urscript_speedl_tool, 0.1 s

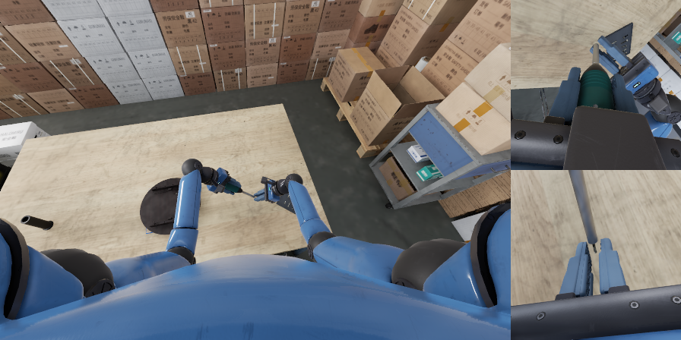R 10 902 363, -69 73 -1, -2 0 100, 14. L -92 789 362, 62 79 1, 67 -53 52, 36. Base. Camera 993, 0 87 50, 100 0 0

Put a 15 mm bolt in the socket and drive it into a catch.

speedl(in_tool([0.000, 0.000, 0.000, 0.00, 0.00, 0.00]), a=5) # right
rq_move(218) # right
speedl(in_tool([-0.001, 0.004, -0.015, 0.00, 0.00, 0.00]), a=5) # left
rq_move(183) # left
set_base([0.000, 0.000, 0.00])
